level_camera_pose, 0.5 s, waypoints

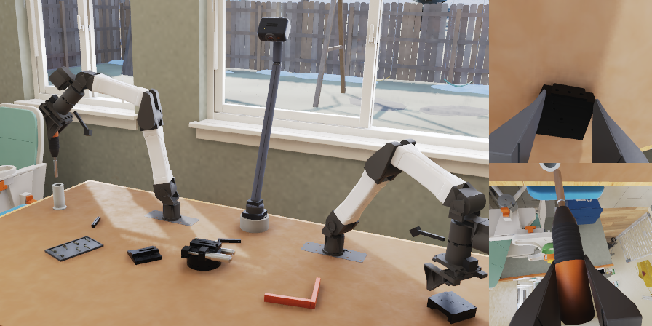R -674 443 1828, -70 71 11, -16 0 -99, 36. L 519 672 1219, -1 100 2, 90 0 43, 62. Camera 728, 1 28 96, 100 -2 0
R331611707430571511484500401036 L630668555499600502590500543062

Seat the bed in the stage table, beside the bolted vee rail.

R331618710432572513482500402026
